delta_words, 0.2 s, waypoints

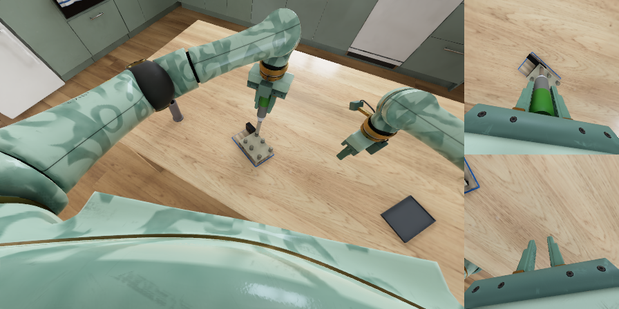R 366 479 250, 0 100 0, 87 0 50, 23. L 100 404 381, -1 100 -1, 90 0 -45, 32. Base. Camera 601, 0 89 46, 100 0 0

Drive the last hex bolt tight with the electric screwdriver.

R right 0 L left 1 down 5 tipaway 0 close 31 B500500500
